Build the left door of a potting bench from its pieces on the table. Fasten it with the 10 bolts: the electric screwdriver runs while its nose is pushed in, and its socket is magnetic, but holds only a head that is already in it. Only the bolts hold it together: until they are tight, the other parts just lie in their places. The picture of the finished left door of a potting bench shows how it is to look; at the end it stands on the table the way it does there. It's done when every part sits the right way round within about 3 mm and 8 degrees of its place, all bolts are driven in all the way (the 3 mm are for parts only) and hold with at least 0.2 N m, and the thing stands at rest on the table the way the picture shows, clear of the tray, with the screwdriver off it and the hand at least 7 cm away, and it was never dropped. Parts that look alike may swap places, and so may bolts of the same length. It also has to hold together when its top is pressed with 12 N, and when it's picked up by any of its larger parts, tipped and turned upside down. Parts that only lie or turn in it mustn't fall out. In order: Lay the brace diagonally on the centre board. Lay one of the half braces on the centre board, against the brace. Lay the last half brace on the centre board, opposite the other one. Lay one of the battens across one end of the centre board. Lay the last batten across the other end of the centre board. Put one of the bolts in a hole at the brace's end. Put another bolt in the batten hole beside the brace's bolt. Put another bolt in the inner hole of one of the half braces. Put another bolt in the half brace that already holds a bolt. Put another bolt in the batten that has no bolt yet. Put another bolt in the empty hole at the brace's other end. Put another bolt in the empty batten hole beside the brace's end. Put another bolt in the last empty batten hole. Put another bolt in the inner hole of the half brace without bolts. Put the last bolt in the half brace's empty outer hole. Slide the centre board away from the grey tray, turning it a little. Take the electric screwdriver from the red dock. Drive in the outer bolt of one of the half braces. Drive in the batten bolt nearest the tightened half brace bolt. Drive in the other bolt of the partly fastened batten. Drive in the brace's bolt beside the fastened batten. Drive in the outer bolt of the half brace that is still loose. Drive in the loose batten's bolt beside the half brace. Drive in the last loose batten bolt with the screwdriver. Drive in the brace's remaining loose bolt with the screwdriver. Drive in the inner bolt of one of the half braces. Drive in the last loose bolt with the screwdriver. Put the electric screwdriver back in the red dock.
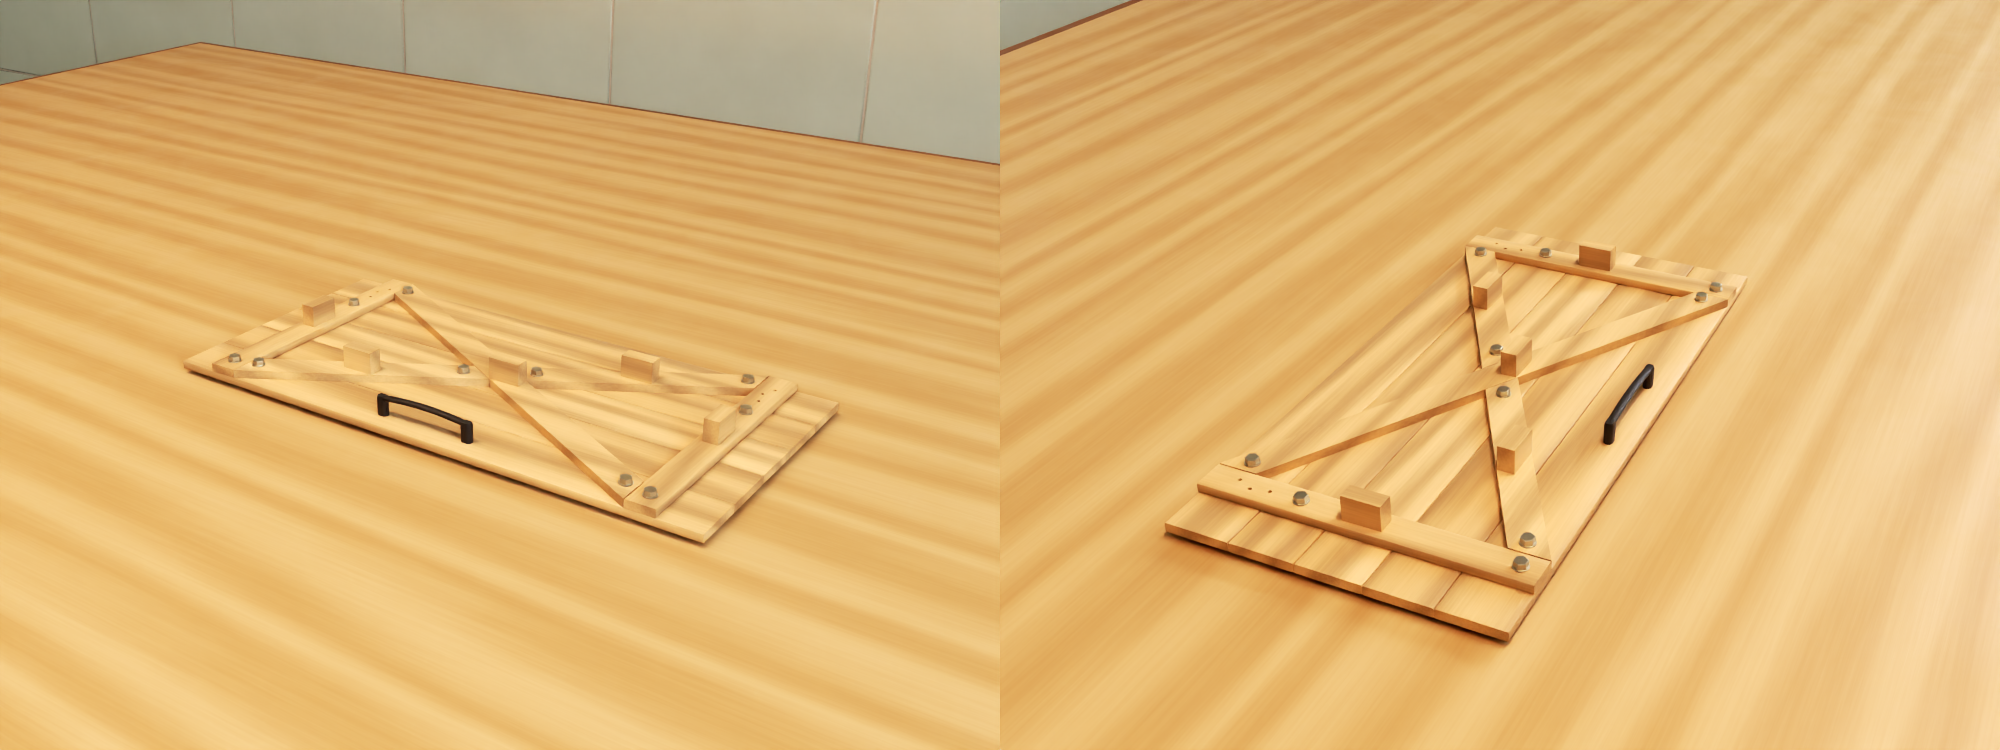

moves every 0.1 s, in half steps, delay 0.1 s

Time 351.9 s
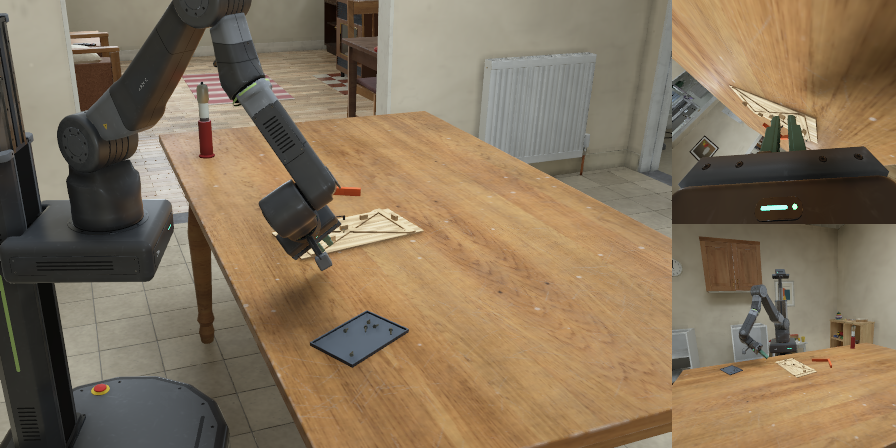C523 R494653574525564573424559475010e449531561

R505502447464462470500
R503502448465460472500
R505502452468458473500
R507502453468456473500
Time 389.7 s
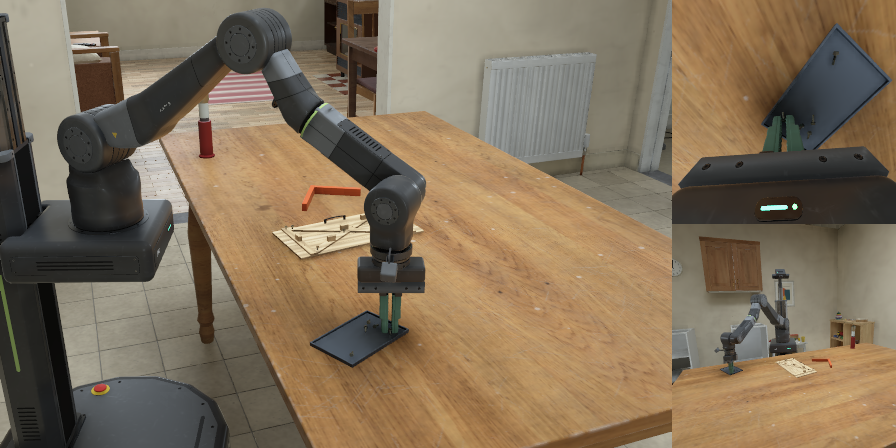C523 R523667518501600500400501503006e465550562

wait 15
R501496502
R501490502
R499480503
R499468509503500501500
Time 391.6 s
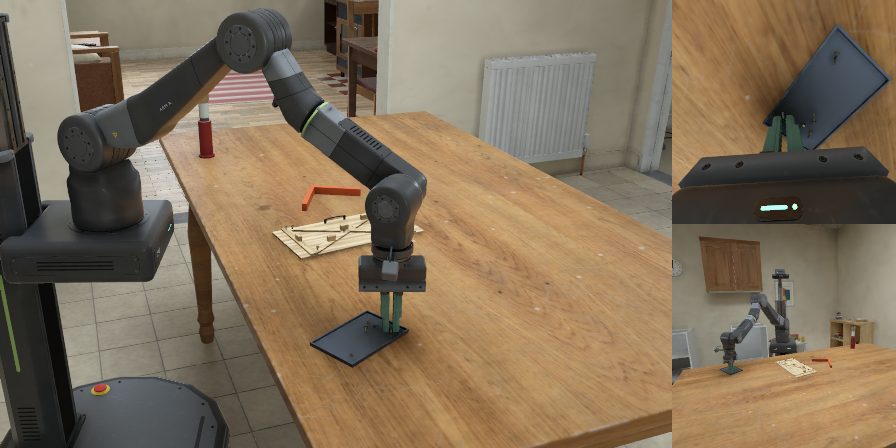C523 R524666518501600500400501503006e465550562

R501462523506500500500
R507464544515500499500
R508470567523500499500
R512480591530500500500
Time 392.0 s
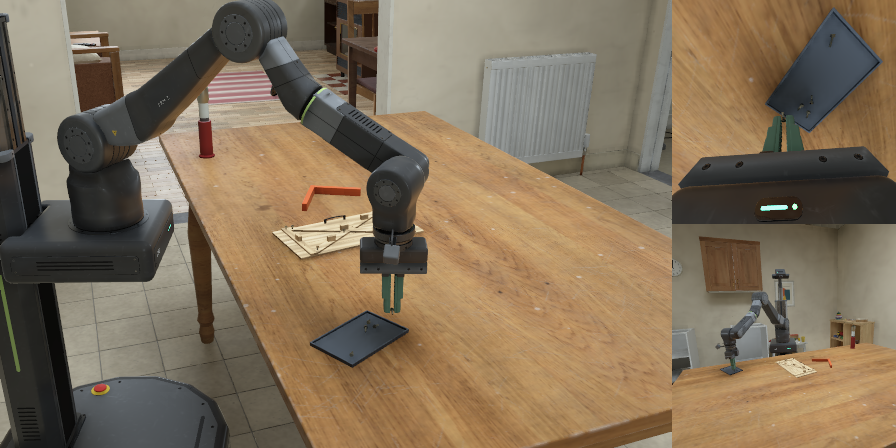C523 R525659525501600507400501503006e463546564

R513488606534500501500
R512490610537500498500
R512488610539500497500
R514490609538500500500
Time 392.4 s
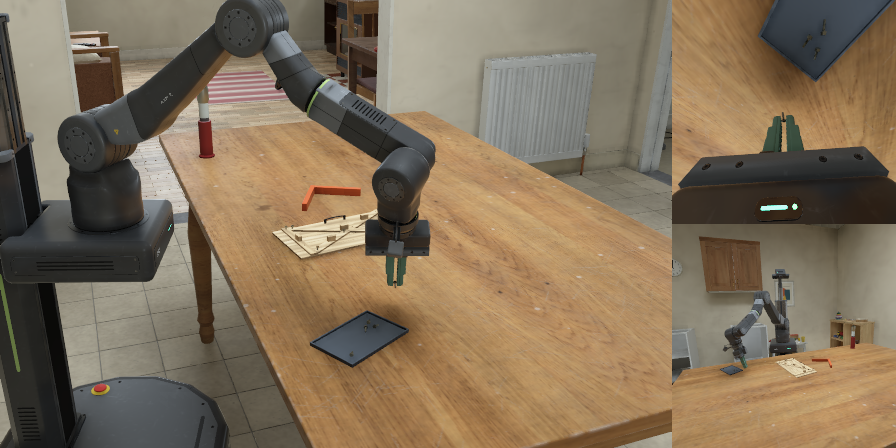C523 R527656547502595532400500504006e464544568

R518494610538500500500
R518492610537500498500
R516488609537500498500
R511488608539500497500
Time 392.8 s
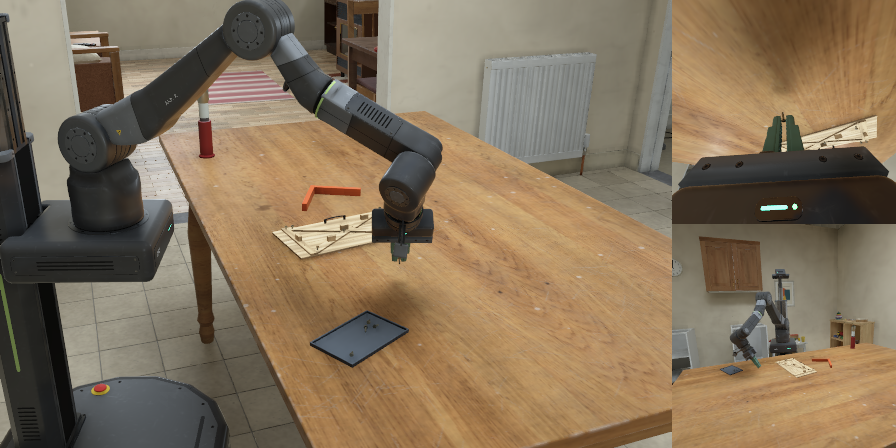C523 R531655570502583556400500503006e466546572

R510488611540500499500
R512486610538500500500
R516486609537500498500
R520486607537500498500
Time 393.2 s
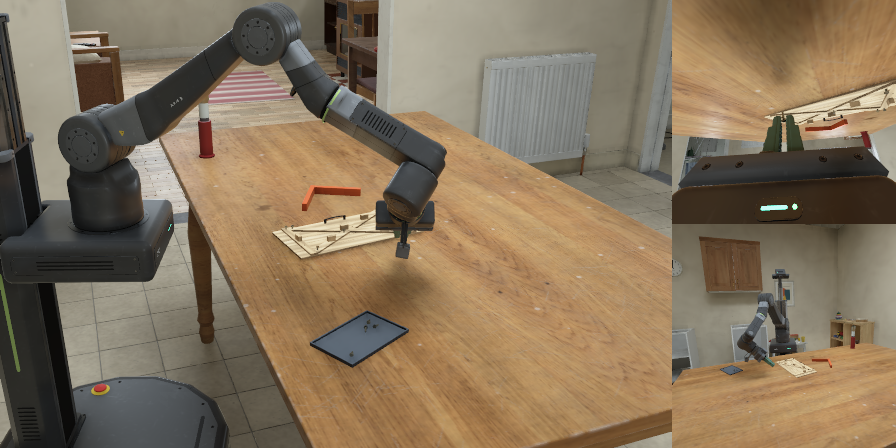C523 R534652593502565576400499503006e470549576

R523486604538500500500
R520490601535500499500
R514498590531500498500
R511510568525502500500
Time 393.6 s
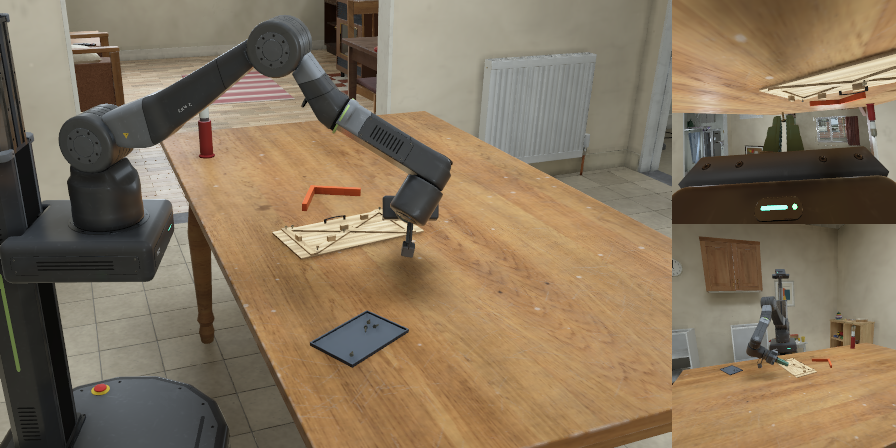C523 R538650615502543590400500502006e474555581

R507522544519502500500
R503528522
R501528508
R499520503500500500500
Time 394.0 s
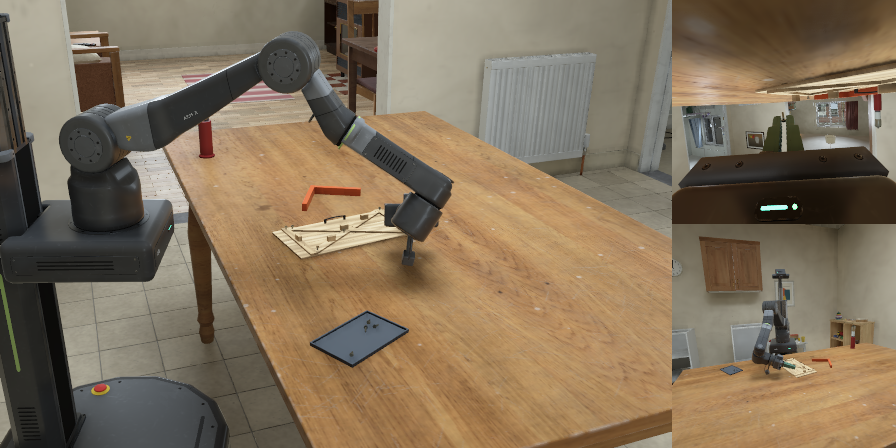C523 R540655623503533594400499503006e478563584

R496514501
hold
hold
hold
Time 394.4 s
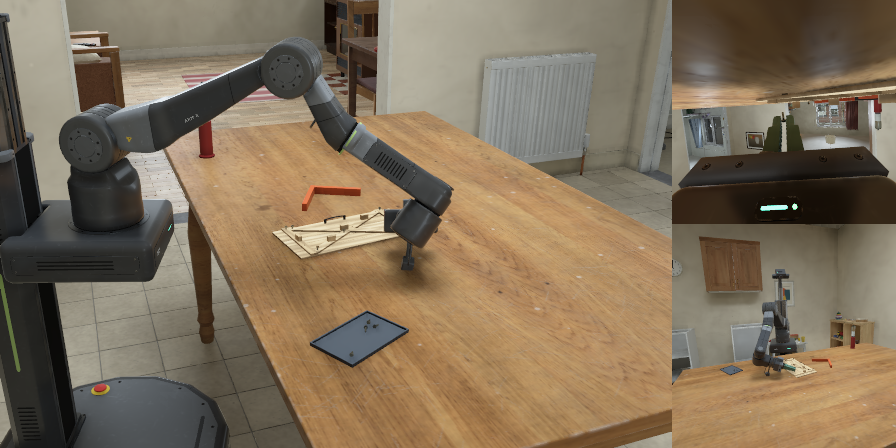C523 R540657623502533594400499503006e479566584

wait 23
R496500501
R492502503501500502500
R491504503
R492506501501500502500
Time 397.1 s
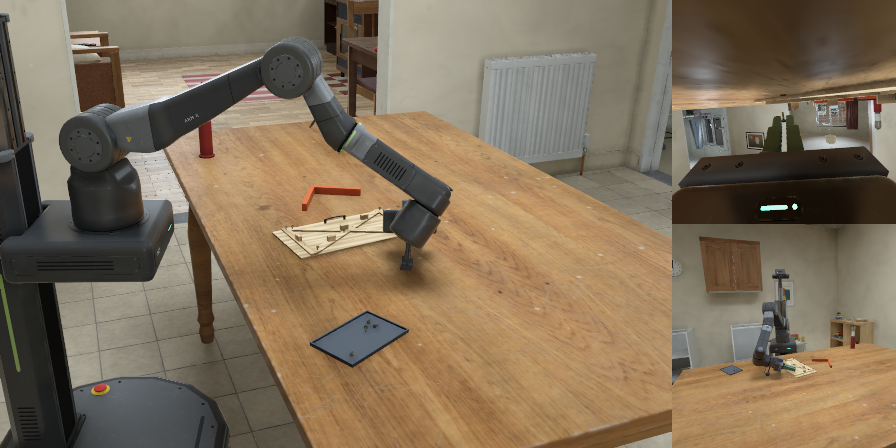C523 R539658624502533595400498503006e479566584

R496506499
R498506501
R499506503
R496508501
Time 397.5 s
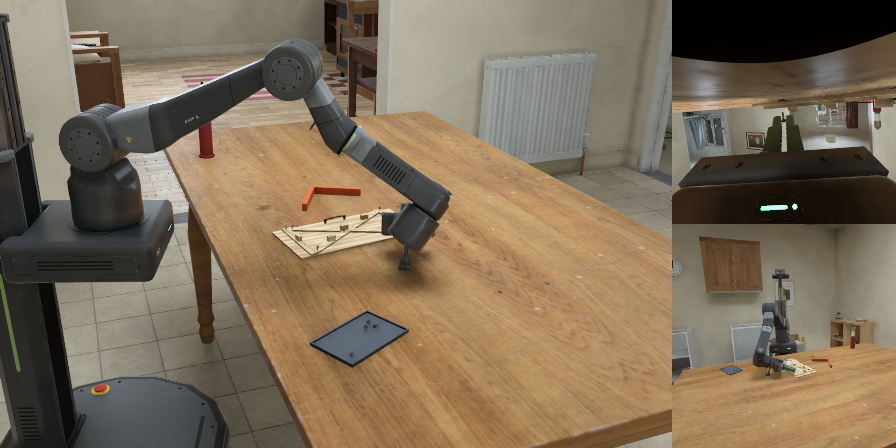C523 R538659624502532595400498503006e480566583

R496506499
R499502498
R501500497
R502500499
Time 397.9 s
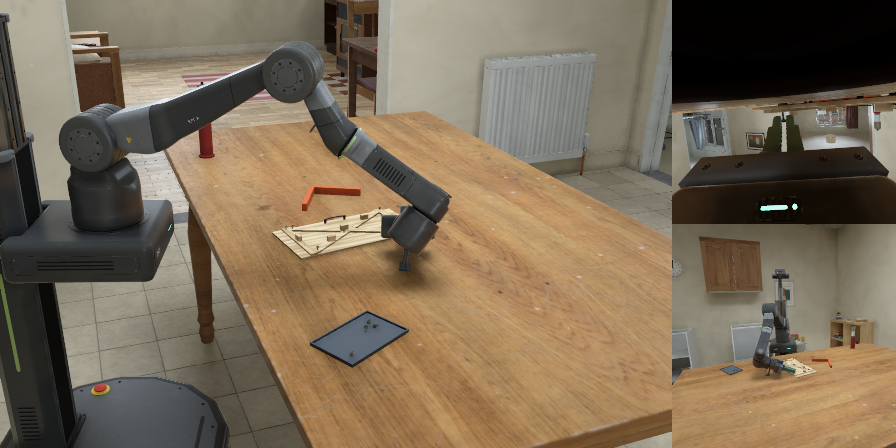C523 R538661623502532595400498503006e480567583

R501500502
R498500505
R495500504
hold
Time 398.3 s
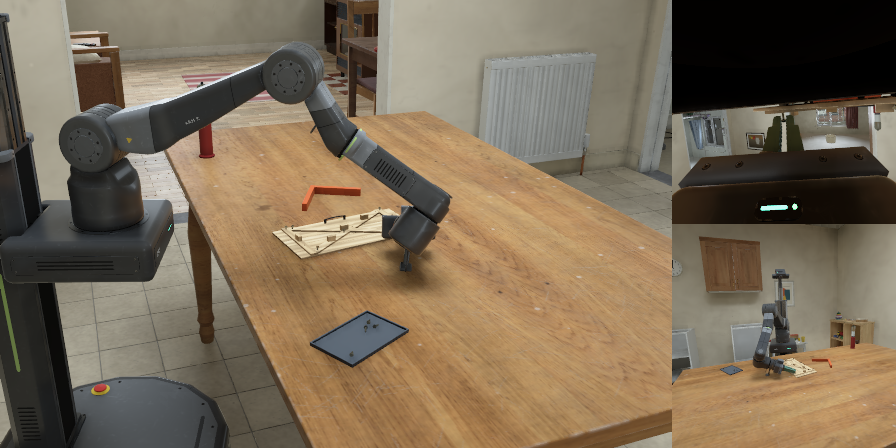C523 R538661624502532595400498503006e480568583

R497498497
R499498496
R501498497
R503500501
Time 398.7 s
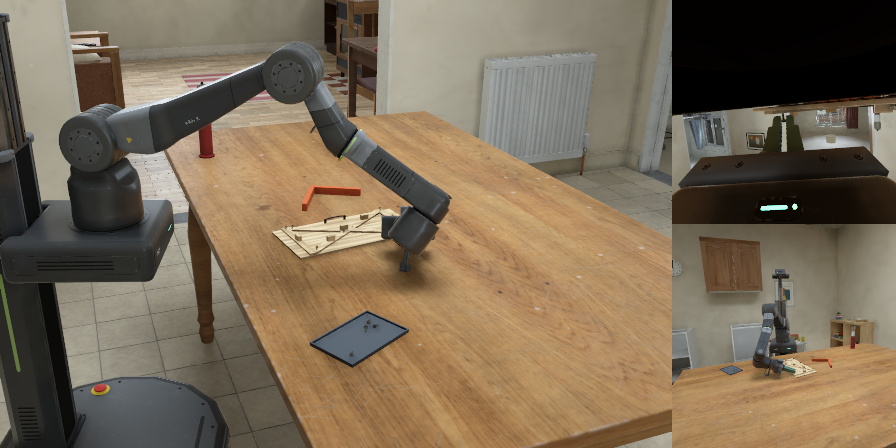C523 R538661623502532595400498503006e480568583

R499500504
R498500505
R495500504
R498500501
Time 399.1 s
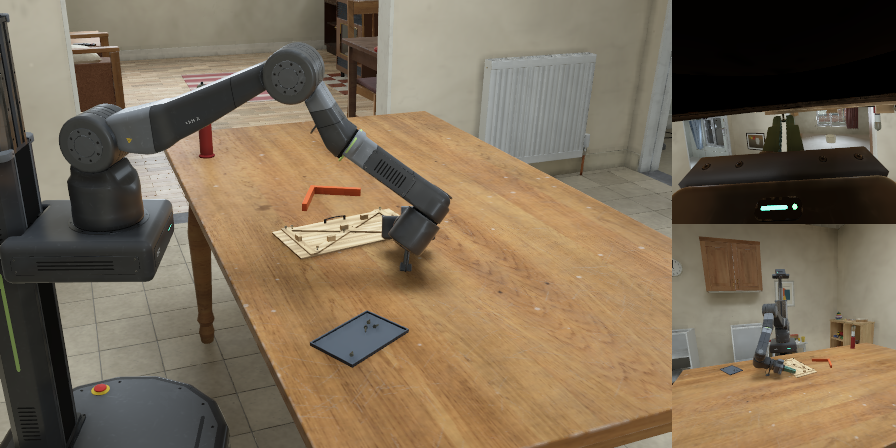C523 R538661624502532595400498503006e480568583

R499500498
R499502498
hold
hold
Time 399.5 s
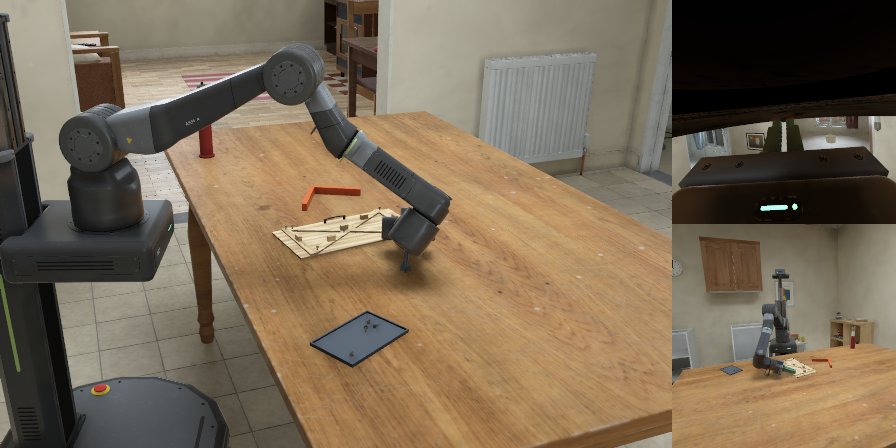C523 R538662623502532595400498503006e481569583

hold
hold
hold
hold
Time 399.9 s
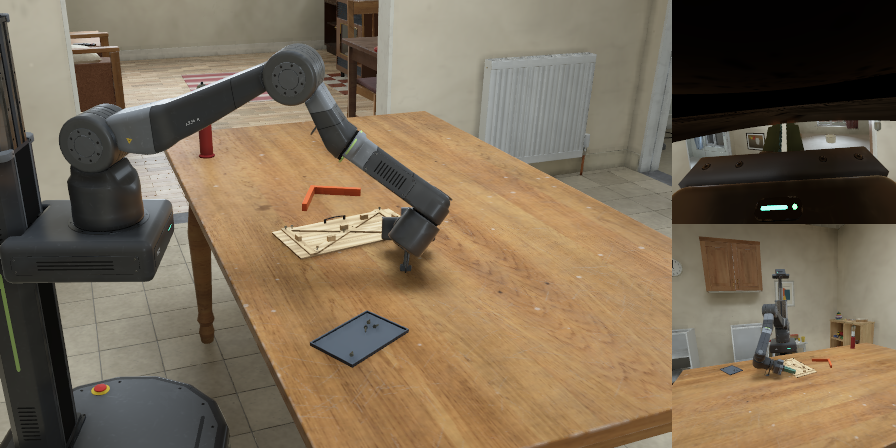C523 R538662623502532595400498503006e481569583

R498498501500500500514
R498498501500500500504
hold
hold
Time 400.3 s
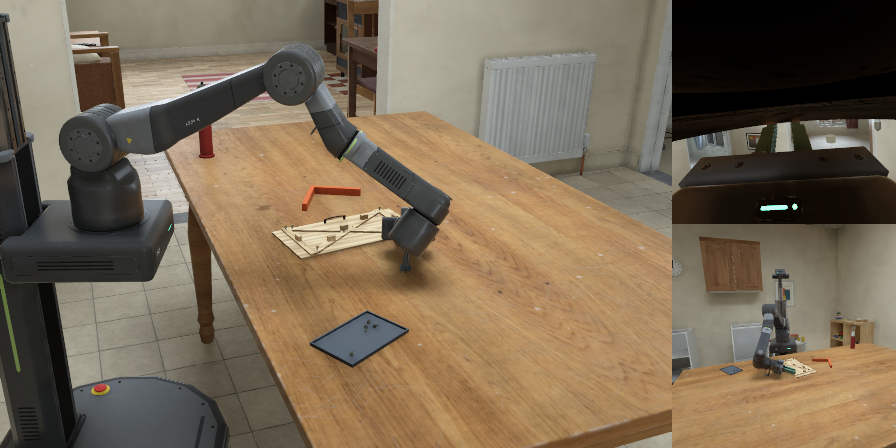C523 R538662623502532595400498503020e481569583

hold
hold
hold
hold
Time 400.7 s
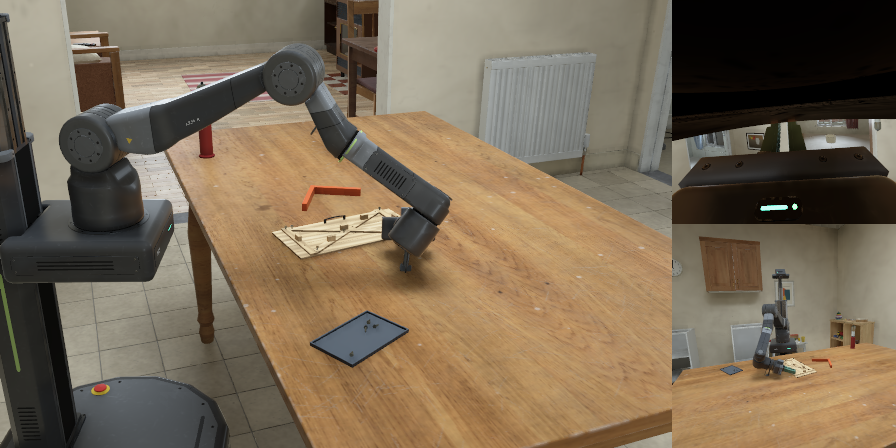C523 R538662623502532595400498503010e481569583

hold
hold
hold
hold
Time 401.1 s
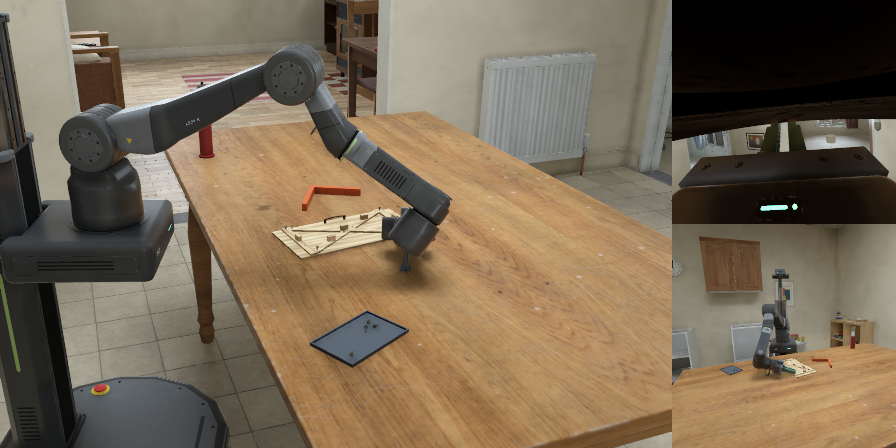C523 R538662623502532595400498503010e481569583

hold
hold
hold
hold
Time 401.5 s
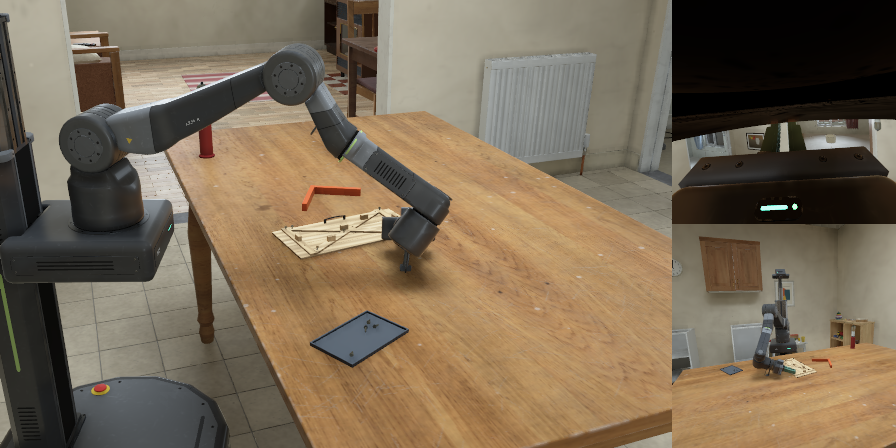C523 R538662623502532595400498503010e481569583

hold
hold
hold
hold
